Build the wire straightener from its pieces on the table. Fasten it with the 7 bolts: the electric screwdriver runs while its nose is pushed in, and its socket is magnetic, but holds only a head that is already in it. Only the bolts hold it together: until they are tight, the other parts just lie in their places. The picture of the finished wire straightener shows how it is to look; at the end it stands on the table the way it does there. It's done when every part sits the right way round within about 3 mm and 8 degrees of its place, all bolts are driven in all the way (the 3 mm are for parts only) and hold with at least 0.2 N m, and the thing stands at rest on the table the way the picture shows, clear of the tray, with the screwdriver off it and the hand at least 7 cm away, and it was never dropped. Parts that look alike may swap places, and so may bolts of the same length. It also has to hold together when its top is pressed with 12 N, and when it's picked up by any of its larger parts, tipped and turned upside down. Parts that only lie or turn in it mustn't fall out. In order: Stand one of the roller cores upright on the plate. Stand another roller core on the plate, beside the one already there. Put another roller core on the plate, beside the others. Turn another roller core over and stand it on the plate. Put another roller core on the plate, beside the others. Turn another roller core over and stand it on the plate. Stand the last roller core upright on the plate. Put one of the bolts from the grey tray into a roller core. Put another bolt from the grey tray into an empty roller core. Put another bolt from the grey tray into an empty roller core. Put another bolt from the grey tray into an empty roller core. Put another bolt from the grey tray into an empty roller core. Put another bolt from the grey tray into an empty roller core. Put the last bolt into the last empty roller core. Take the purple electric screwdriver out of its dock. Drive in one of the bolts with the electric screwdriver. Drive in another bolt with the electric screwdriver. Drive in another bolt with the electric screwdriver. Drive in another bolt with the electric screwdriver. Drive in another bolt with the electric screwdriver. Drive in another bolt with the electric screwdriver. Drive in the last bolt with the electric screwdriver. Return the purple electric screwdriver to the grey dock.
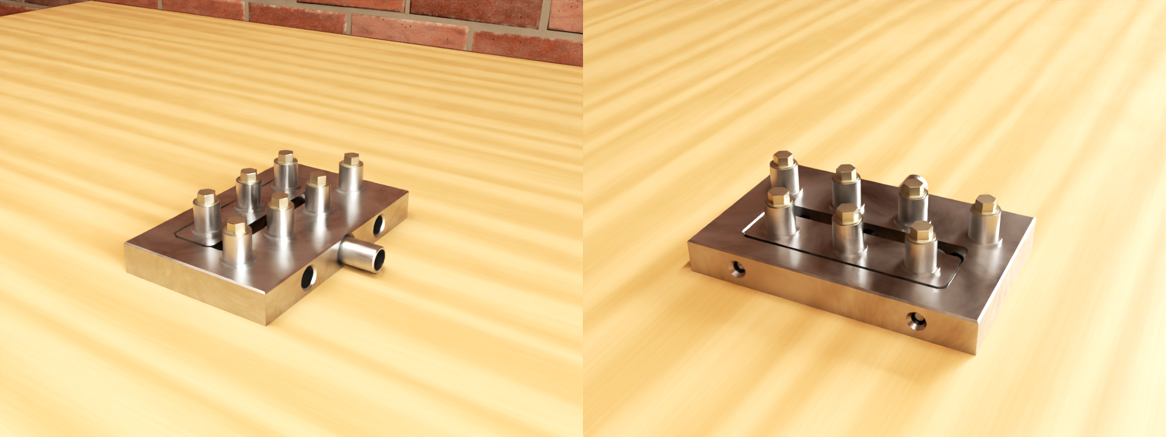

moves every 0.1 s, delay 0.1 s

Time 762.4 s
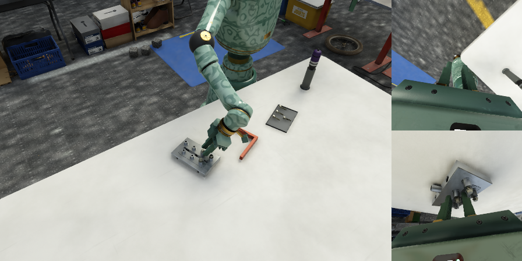C548 R502718422447584492513499401025e499637479 L690667606505600502460503408024e676632674

R515476511496502494500
R524477517495504490500
R530483522494505487500
R533489525494506485500
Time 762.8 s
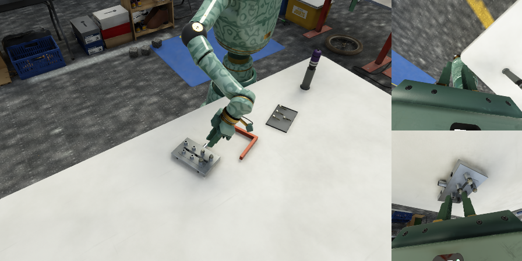C548 R508709426454588489509492401025e491630481 L690667606505600502460503408024e676632674

R534493527494506484500
R534495527494506484500
R534496525494506485500
R534497525495506485500
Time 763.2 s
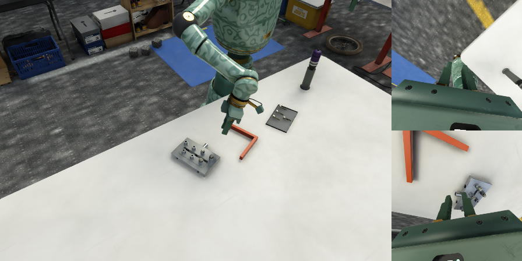C548 R523705437473595482498481402025e484623484 L690667606505600502460503408024e676632674

R535499526496506484500
R534500526496507483500
R534501525496507483500
R534501525496506484500
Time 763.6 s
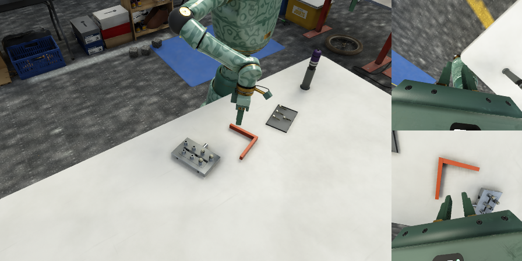C548 R538705448494597476483475405025e481620486 L690667606505600502460503408024e676632674

R534502526496506484500
R534502526497506483500
R533503526498505483500
R533504525497505484500
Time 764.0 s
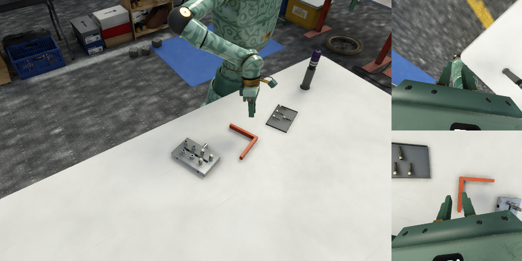C548 R553706459514594470468475409025e481620486 L690667606505600502460503408024e676632674

R534506525497506484500
R534507525498505483500
R533508526499505483500
R533510526499505483500e514524496
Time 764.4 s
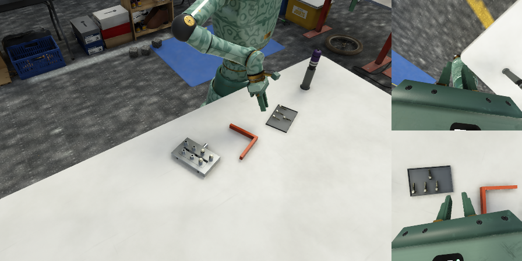C548 R569708470534587464455481413025e484627485 L690667606505600502460503408024e676632674

R534513526499505483500
R531517523499504484500
R525523519500503487500
R517524512500502491500
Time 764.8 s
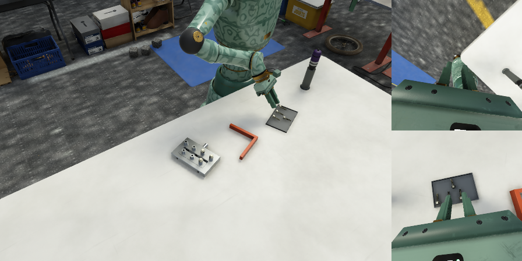C548 R584714481552576460446493416025e491640484 L690668606505600502460503408024e676632674

R507520505
R501513501
R499505500
hold
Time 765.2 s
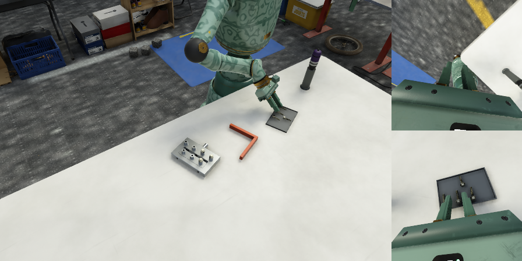C548 R588723484557571459444497417025e495649486 L690667606505600502460503408024e676632674

hold
hold
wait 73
R500502500
R500506500
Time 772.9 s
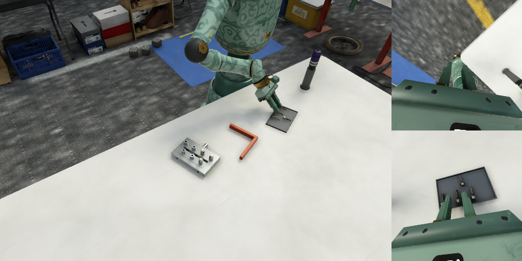C548 R588723484557571459444497417025e495649486 L690667606505600502460503408024e676632674

R500508500500499500500
R500507500
R499504500
R499502500
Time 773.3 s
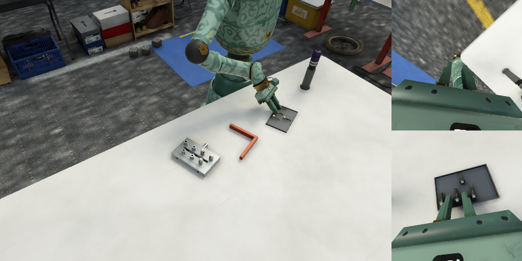C548 R588726484557571459444497417025e495651487 L690667606505600502460503408024e676632674

hold
R500499501500500500476
hold
R500500500
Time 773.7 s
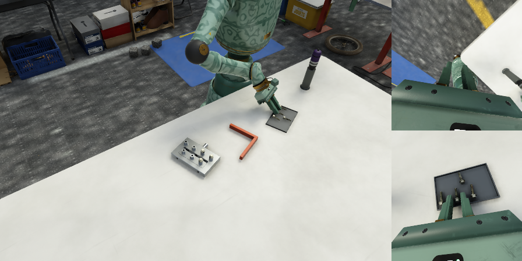C548 R588726484557571459444497417014e495651487 L690667606505600502460503408024e676632674

hold
hold
R500497500
R499494500
R500492500
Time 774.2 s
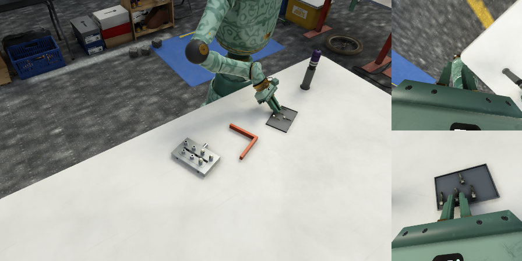C548 R588726484557571459444497417014e495651487 L690667606505600502460503408024e676632674

R500492500
R500494500
hold
hold
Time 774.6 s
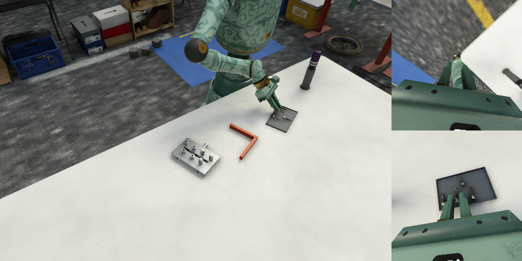C548 R588723484557571459444497417014e495649486 L690667606505600502460503408024e676632674

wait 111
R500499500
R499491499
R497481498500500501500
R488473492500498506500
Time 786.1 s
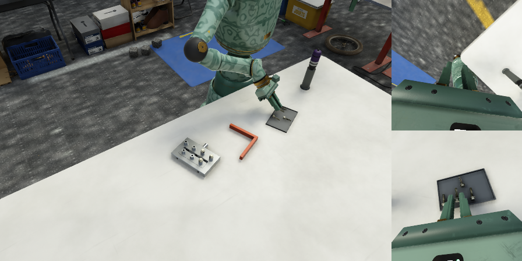C548 R588720484557572459444497417014e494648486 L690667606505600502460503408024e676632674

R477470484499497511500
R469473478500496515500
R464478474500495517500
R462484473500495518500
